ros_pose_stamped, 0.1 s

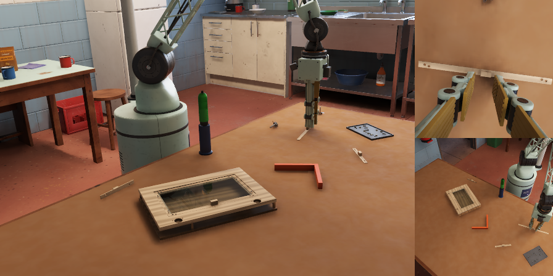R 567 -266 44, -1 0 -100, 73 69 -1, 32. Base. Camera -255 -1656 574, 26 90 -35, 95 -30 -5
pose: {position: {x: 0.5675, y: -0.2658, z: 0.0435}, orientation: {x: -0.396, y: -0.918, z: 0.003, w: 0.003}}
gripper: {position: 0.0318}
base: {forward: 0.0000, left: 0.0000, turn_left: 0.000}

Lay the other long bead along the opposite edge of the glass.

pose: {position: {x: 0.5663, y: -0.2639, z: 0.0305}, orientation: {x: -0.396, y: -0.918, z: 0.002, w: 0.002}}
base: {forward: 0.0000, left: 0.0001, turn_left: 0.000}
